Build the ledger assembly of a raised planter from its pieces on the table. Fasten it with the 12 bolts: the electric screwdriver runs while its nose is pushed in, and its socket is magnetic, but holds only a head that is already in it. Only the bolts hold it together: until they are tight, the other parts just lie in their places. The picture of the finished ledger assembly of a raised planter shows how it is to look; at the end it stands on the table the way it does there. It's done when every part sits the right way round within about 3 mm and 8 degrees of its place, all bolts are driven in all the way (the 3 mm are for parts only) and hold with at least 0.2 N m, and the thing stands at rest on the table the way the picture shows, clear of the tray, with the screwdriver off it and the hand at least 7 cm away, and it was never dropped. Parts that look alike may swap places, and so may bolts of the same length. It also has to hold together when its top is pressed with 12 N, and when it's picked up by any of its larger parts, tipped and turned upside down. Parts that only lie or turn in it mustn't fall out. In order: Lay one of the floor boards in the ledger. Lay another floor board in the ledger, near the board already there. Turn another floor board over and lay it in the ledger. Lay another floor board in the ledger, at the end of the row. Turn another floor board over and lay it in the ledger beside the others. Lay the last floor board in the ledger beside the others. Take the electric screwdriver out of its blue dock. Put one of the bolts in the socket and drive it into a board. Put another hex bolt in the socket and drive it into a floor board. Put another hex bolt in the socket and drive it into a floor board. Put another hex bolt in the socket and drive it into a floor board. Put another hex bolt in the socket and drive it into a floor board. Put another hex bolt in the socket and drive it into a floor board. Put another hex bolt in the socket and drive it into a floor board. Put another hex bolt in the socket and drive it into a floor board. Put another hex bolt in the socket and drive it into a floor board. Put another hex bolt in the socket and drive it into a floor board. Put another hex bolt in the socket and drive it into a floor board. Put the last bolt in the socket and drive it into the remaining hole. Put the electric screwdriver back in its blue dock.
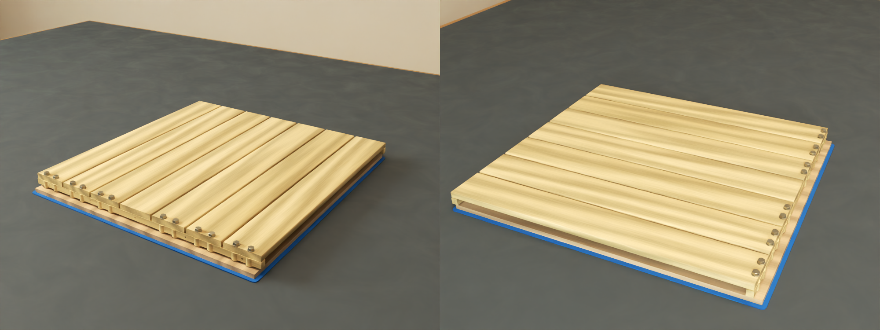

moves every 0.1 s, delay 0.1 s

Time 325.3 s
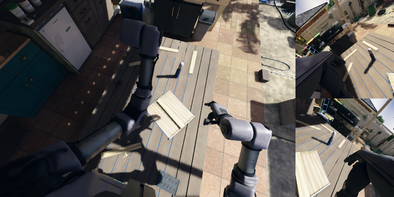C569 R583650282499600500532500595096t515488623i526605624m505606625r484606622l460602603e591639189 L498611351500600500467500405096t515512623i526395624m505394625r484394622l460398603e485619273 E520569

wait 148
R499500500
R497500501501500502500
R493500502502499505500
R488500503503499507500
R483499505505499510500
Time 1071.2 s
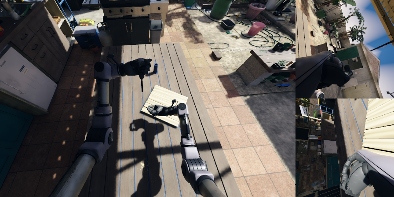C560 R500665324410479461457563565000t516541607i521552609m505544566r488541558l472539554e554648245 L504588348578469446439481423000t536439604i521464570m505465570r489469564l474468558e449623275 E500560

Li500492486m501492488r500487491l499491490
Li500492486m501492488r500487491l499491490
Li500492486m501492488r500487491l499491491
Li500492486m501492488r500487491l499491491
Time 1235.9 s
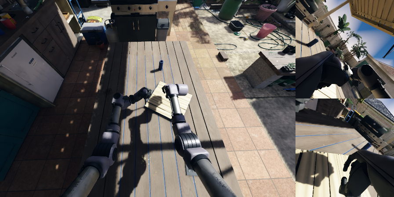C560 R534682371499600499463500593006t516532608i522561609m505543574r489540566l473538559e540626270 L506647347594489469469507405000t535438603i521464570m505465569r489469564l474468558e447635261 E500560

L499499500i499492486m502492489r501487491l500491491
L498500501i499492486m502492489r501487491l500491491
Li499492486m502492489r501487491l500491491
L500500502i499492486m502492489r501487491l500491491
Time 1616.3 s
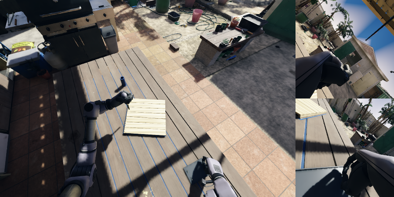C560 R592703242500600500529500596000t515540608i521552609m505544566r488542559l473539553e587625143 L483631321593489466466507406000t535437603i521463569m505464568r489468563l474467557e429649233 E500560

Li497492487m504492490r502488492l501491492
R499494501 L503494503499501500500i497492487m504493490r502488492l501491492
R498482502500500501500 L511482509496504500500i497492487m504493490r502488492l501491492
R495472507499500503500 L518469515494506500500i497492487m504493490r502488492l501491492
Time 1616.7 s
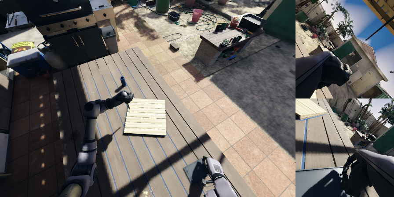C560 R592699242499600500529500596000t516540608i521552609m505544566r488542559l473539553e589624143 L485627323592487464464504407000t535437603i521463569m505464568r489468563l474467557e431648237 E500560

R487469516496501508500 L521462520492508500500i497492487m504492490r502488492l501491493
R476473523493501513500 L522459522491509500500i497492487m504492490r502488493l501491493
R470481527492500515500 L522457523491509499500i497492487m504493490r502488493l501491492
R469487529492500517500 L523458522490509499500i497493487m504493490r502488492l501491492
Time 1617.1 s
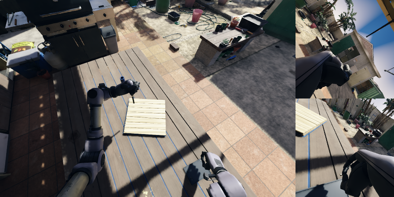C560 R584689249486599493529511595000t516540608i521552609m505544566r488542559l473539553e593626147 L493612330587481455453494412000t535437603i521463569m505464568r489468563l474467557e438643248 E500560

R469491529492501517500 L523459521490509500500i497493487m504493490r502488492l501491492
R470492529492501517500 L523460521491508500500i497493487m504493490r502488492l501491492
R470492529492500517500 L519464519493507500500i497492487m504493490r502488492l501491492
R471491529492500517500 L515472515494505500500i497492487m504493490r502488492l501491492
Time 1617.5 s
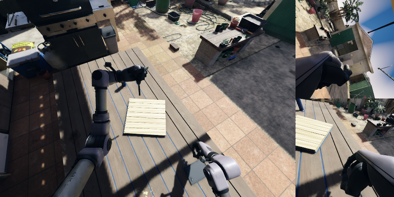C560 R568684263459589481524531592000t516540608i521551609m505544566r488542559l473539553e587643167 L504592340580472446441482422000t535437603i521463569m505464568r489468563l474467557e448627267 E500560

R470491528492501517500 L507486507i497492487m504493490r502488492l501491492
R469493527491501517500 Li497492487m504493490r502488492l501491492
R469494528492500517500 L499500500500500500500i497492487m504493490r502488492l501491492
R470494530492500516500 Li497492487m504493490r502488492l501491492
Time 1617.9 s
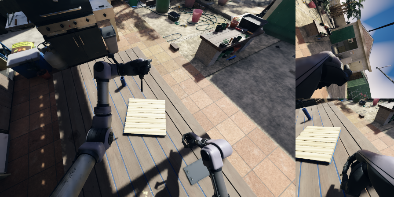C560 R554680274438573471515547587000t516540608i521551609m505544566r488542559l473539553e581652186 L505589342578470446439479423000t535437603i521463569m505464568r489468563l474467557e450624270 E500560

R470493530492501516500 Li497492487m504493490r502488492l501491492
R470493528492501517500 L500500500501500501500i497492487m504493490r502488492l501491492
R471494526492501516500 Li497492487m504493490r502488492l501491492
R471494527493501516500 Li497492487m504493490r502488492l501491492
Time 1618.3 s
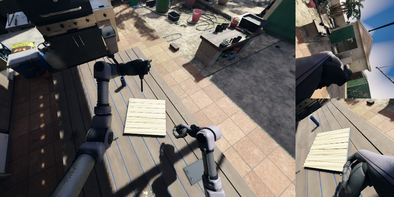C560 R542677285424554465504558581000t516540608i521551609m505544566r488542559l473539553e575655199 L506589342578470445439480424000t535437603i521463569m505464568r489468563l474467557e450624270 E500560

R470494527493501516500 Li497492487m504493490r502488492l501491492
R470494526492501516500 Li497492487m504493490r502488492l501492492
R469495527492501516500 L500499500i497492487m504493490r502488492l501492492
R469495527493502516500 Li497492487m504493490r502488492l501491491
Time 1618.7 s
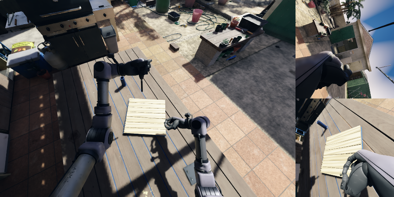C560 R528673296413529460488567573000t516540608i521551609m505544566r488542559l473539553e567655214 L506589342578470445439480424000t535437603i521463569m505464568r489468563l474467557e450624270 E500560

R470495527493502516500 Li497492487m504493490r502488492l501491492
R470495527492501516500 Li497492487m504493490r502488492l501491492
R468495527492501516500 Li497492487m504492490r502488492l501491492
R467495526492501515500 Li497492487m504492490r502488492l501491492
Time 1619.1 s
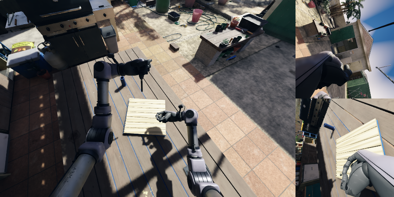C560 R514670308409502459472570565000t516540608i521551609m505544566r488542559l473539553e560653227 L506589342578470445439480423000t535437603i521463569m505464568r489468563l474467557e450624270 E500560

R469495525493502515500 Li497492487m504493490r502488492l501491492
R476495520494502512500 Li497492487m504493490r502488492l501491492
R489498510 Li497492487m504493490r502488492l501491492
R497500503 Li497492487m504492490r502488492l501491492
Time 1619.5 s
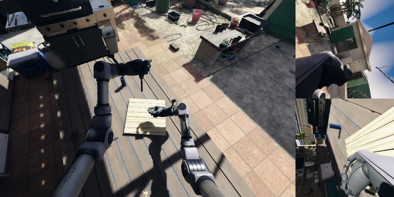C560 R502666318410479461459570559000t516540608i521551609m505544566r488542559l473539553e554648239 L506589342578470445439480423000t535437603i521463569m505464568r489468563l474467557e450624270 E500560

Li497492487m504492490r502488492l501491492
Li497492487m504493490r502488492l501491492
Li497492488m504493490r502488492l501491492 B501500501
Li497492488m504493490r502488493l501491492 B508501510
Li497492487m504492490r502488493l501491492 B521504526
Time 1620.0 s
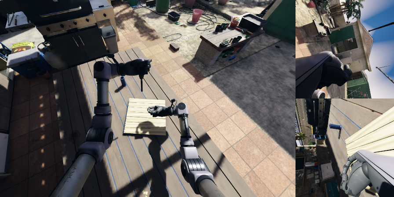C560 R502667318410480462459570559000t516540608i521551609m505544566r488542559l473539553e554648239 L505589342578470446439480423000t535437603i521463569m505464568r489468563l474467557e450624270 E500560

R499498503 Li497492487m504492490r502488492l501491492 B535508543
Li497492487m504493490r502488492l501491492 B543510553
Li497492487m504493490r502488492l501491492 B543509554
Li497492487m504493490r502488492l501491492 B536507544
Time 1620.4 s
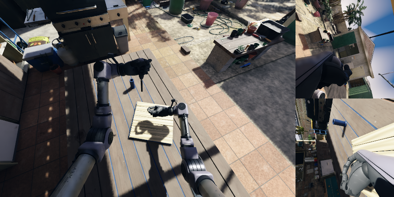C561 R496665320411480460458570558000t516540608i521551609m505544566r488542559l473539553e550647242 L499587344579470447441480422000t535437603i521463569m505464568r489468563l474467557e445622271 E500560

Li497492487m504492490r502488492l501491492 B523504528
R501501499500500500500 Li497492487m504492490r502488492l501491492
Li497492488m504493490r502488493l501491492
Li497492488m504493490r502488493l501491492
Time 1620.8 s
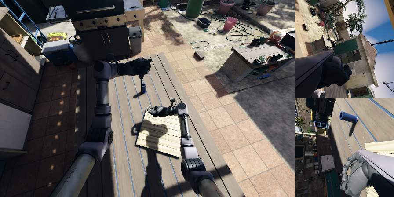C560 R499667318410480462459569559000t516540608i521551609m505544566r488542559l473539553e550649238 L502589342578471445439480424000t535437603i521463569m505464568r489468563l474467557e446625270 E500560

Li497492487m504493490r502488492l501491492
Li497492487m504493490r502488492l501491492
Li497492487m504493490r502488492l501491492
R500500499 Li497492487m504492490r502488492l501491492
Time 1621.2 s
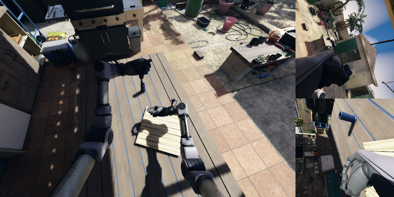C561 R500666316410480462459570559000t516540608i521551609m505544566r488542559l473539553e552647237 L504588340578470445439480423000t535437603i521463569m505464568r489468563l474467557e448623268 E500560

Li497492487m504492490r502488492l501491492
Li497492487m504493490r502488492l501491492
Li497492488m504493490r502488492l501491492
Li497492488m504493490r502488492l501491492
Li497492487m504492490r502488493l501491492
Li497492487m504492490r502488493l501491492
Li497492487m504493490r502488492l501491492
Li497492487m504493490r502488492l501491492
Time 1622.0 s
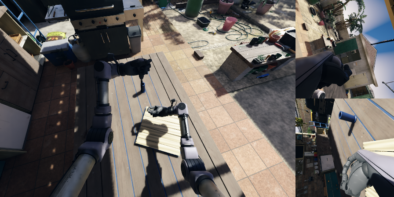C561 R500666316410480462459570559000t516540608i521551609m505544566r488542559l473539553e552647237 L504588340578470445439480423000t535437603i521463569m505464568r489468563l474467557e448623268 E500560

Li497492487m504493490r502488492l501491492
Li497492487m504492490r502488492l501491492
Li497492487m504492490r502488492l501491492
Li497492488m504493490r502488492l501491492
Li497492488m504493490r502488492l501491492
Li497492487m504493490r502488493l501491492
Li497492487m504492490r502488493l501491492
Li497492487m504492490r502488492l501491492
Li497492487m504493490r502488492l501491492
Li497492487m504493490r502488492l501491492
Li497492487m504493490r502488492l501491492
Li497492487m504492490r502488492l501491492
Li497492488m504492490r502488492l501491492
Li497492488m504493490r502488493l501491492
Li497492487m504493490r502488493l501491492
Li497492487m504493490r502488492l501491492
Li497492487m504493490r502488492l501491492
Li497492487m504493490r502488492l501491492
Li497492487m504492490r502488492l501491492
Li497492487m504492490r502488492l501491492
Li497492487m504493490r502488492l501491492
Li497492488m504493490r502488492l501491492
Li497492488m504493490r502488493l501491492
Li497492487m504492490r502488493l501491492
Li497492487m504492490r502488492l501491492
Li497492487m504493490r502488492l501491492
Li497492487m504493490r502488492l501491492
Li497492487m504493490r502488492l501491492
Li497492487m504492490r502488492l501491492
Li497492488m504492490r502488492l501491492
Li497492488m504493490r502488492l501491492
Li497492487m504493490r502488493l501491492
Li497492487m504493490r502488493l501491492
Li497492487m504492490r502488492l501491492
Li497492487m504493490r502488492l501491492
Li497492487m504493490r502488492l501491492
Li497492487m504493490r502488492l501491492
Li497492487m504492490r502488492l501491492
Li497492488m504492490r502488492l501491492
Li497492488m504493490r502488492l501491492
Li497492487m504493490r502488493l501491492
Li497492487m504493490r502488493l501491492
Li497492487m504492490r502488492l501491492
Li497492487m504492490r502488492l501491492
Li497492487m504493490r502488492l501491492
Li497492487m504493490r502488492l501491493
Li497492488m504493490r502488492l501491493
Li497492488m504492490r502488492l501491492
Li497492487m504493490r502488492l501491492
Li497492487m504493490r502488492l501491492
Li497492487m504493490r502488492l501491492
Li497492487m504493490r502488492l501491492
Li497492487m504493490r502488492l501491492
Li497492487m504493490r502488492l501491492
Li497492487m504493490r502488492l501491492
Li497492487m504493490r502488492l501491492
Li497492487m504493490r502488492l501491492
Li497492487m504493490r502488492l501491492
Li497492487m504493490r502488492l501491492
Li497492487m504493490r502488492l501491492
R497497505 L500506498500502500500i497492487m504493490r502488492l501491492
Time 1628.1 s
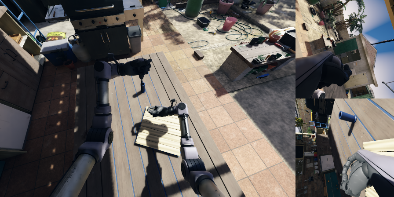C561 R500666316410480462459570559000t516540608i521551609m505544566r488542559l473539553e552647237 L504588340578470445439480423000t535437603i521463569m505464568r489468563l474467557e448623268 E500560

R492492514 L501518495500505498500i497492487m504493490r502488492l501491492
R487489521 L501527493500508497500i497492487m504493490r502488492l501491492
R486488524 L502530492500509497500i497492487m504493490r502488492l501491492
R489487521 L503529492500509498500i497492487m504493490r502488492l501491492
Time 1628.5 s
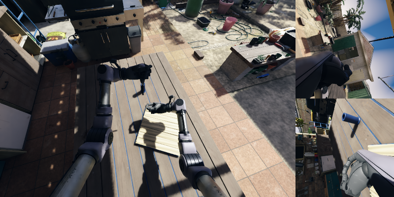C561 R496662323410479462459570559000t516540608i521551609m505544566r488542559l473539553e550645242 L504596338572467439432482429000t535437603i521463569m505464568r489468563l474467557e448623268 E500560

R495486515 L503527492500509498500i497492487m504493490r502488492l501491492
R499490508 L502519494500507498500i497492487m504493490r502488492l501491492
R499495503 L501510497i497492487m504492490r502488493l501491492
R499499500499500500500 Li497492487m504492490r502488493l501491492
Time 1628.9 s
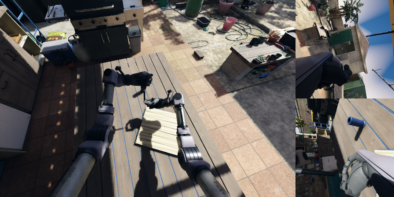C561 R494657328410480462459570559000t516540608i521551609m505544566r488542559l473539553e548640249 L505606335564464432424484437000t535437603i521463569m505464568r489468563l474467557e448621269 E500560

Li497492487m504493490r502488492l501492491
Li497492487m504493490r502488492l501492491
Li497492487m504493490r502488492l501491491
Li497492488m504492490r502488492l501491492
Li497492488m504492490r502488492l501491492
Li497492487m504492490r502488493l501491492
Li497492487m504493490r502488493l501491492
Li497492487m504493490r502488493l501491492
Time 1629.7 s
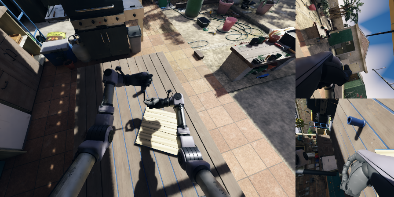C561 R494657328410479462459570558000t516540608i521551609m505544566r488542559l473539553e548640249 L505606334564464432424484437000t535437603i521463569m505464568r489468563l474467557e449621270 E500560

Li497492487m504493490r502488492l501491492
Li497492487m504492490r502488492l501491492
Li497492487m504492490r502488492l501491492
Li497492488m504492490r502488492l501491492
Li497492488m504493490r502488493l501491492
Li497492487m504493490r502488493l501491492
Li497492487m504492490r502488493l501491492
Li497492487m504492490r502488492l501491492
Li497492487m504492490r502488492l501491492
Li497492487m504493490r502488492l501491492
Li497492487m504493490r502488492l501491492
Li497492487m504492490r502488492l501491492
Li497492488m504492490r502488493l501491492
Li497492488m504492490r502488493l501491493
Li497492487m504493490r502488493l501491493
Li497492487m504493490r502488492l501491492
Li497492487m504493490r502488492l501491492
Li497492487m504493490r502488492l501491492
Li497492487m504492490r502488492l501491492
Li497492487m504492490r502488492l501491492
Li497492487m504493490r502488492l501491492
Li497492487m504493490r502488492l501491492
Li497492487m504493490r502488492l501491492
Li497492487m504492490r502488492l501491492
Li497492487m504492490r502488492l501491492
Li497492487m504493490r502488492l501491492
Li497492487m504493490r502488492l501491492
Li497492487m504493490r502488492l501491492
Li497492487m504492490r502488492l501491492
Li497492487m504492490r502488492l501491492
Li497492487m504493490r502488492l501491492
Li497492487m504493490r502488492l501491492
Li497492487m504493490r502488492l501491492
Li497492487m504492490r502488492l501491492
Li497492487m504492490r502488492l501491492
Li497492487m504493490r502488492l501491492
Li497492487m504493490r502488492l501491491
Li497492487m504493490r502488492l501492491
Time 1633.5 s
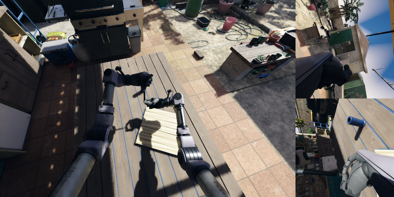C561 R494657328410479462459570558000t516540608i521551609m505544566r488542559l473539553e548640249 L505606334564464432424484437000t535437603i521463569m505464568r489468563l474467557e449621270 E500560

Li497492487m504492490r502488492l501491492
Li497492488m504492490r502488492l501491492
R500499501 Li497492488m504492490r502488492l501491492
R500496501 Li497492487m504492490r502488492l501491492
R500494501 Li497492487m504492490r502488493l501491492
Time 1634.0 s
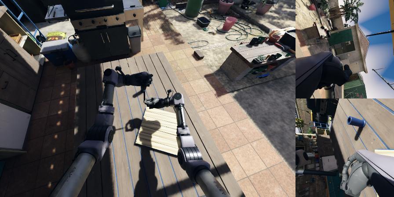C561 R494657328410479462459570558000t516540608i521551609m505544566r488542559l473539553e548640249 L505606334564464432424484437000t535437603i521463569m505464568r489468563l474467557e449621270 E500560

R500494502 Li497492487m504492490r502488493l501491492
R500495503 Li497492487m504492490r502488493l501491492
Li497492487m504493490r502488492l501491492
Li497492487m504493490r502488492l501491492
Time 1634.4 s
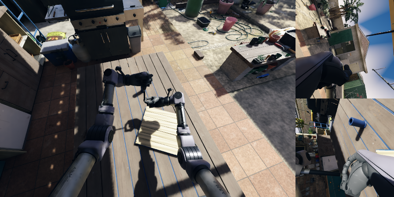C561 R494655329410479462459570558000t516540608i521551609m505544566r488542559l473539553e548640250 L505606335564464432424484437000t535437603i521463569m505464568r489468563l474467557e449621270 E500560

Li497492487m504492490r502488492l501491492
Li497492488m504492490r502488492l501491492
Li497492488m504492490r502488492l501491492
Li497492487m504492490r502488492l501491492
Li497492487m504492490r502488493l501491492
Li497492487m504492490r502488493l501491492
Li497492487m504492490r502488493l501491492
Li497492487m504492490r502488492l501491492
Li497492487m504492490r502488492l501491492
Li497492487m504492490r502488492l501491492
R500499501 Li497492487m504492490r502488492l501491492
R500497502 Li497492488m504492490r502488492l501491492
R500496502 Li497492488m504492490r502488492l501491492
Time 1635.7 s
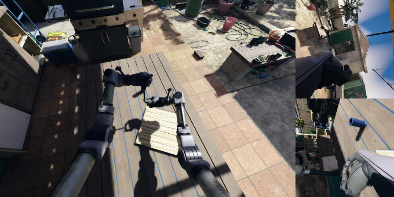C561 R494655329410479462459570558000t516540608i521551609m505544566r488542559l473539553e548640250 L505606334564464432424484437000t535437603i521463569m505464568r489468563l474467557e449621270 E500560

Li497492487m504492490r502488493l501491492
Rt502503499i500495497 Li497492487m504492490r502488493l501491492
Li497492487m504492490r502488492l501491492
Li497492487m504493490r502488492l501491492
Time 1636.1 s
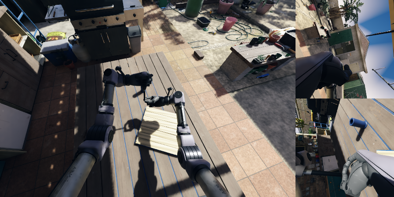C561 R494654329410479462459570558000t516541608i521552609m505544566r488542559l473539553e548640250 L505606334564464432424484437000t535437603i521463569m505464568r489468563l474467557e449621270 E500560

Li497492487m504493490r502488492l501491492
Li497492488m504492490r502488492l501491493
Li497492488m504492490r502488492l501491493
Li497492487m504492490r502488492l501491492
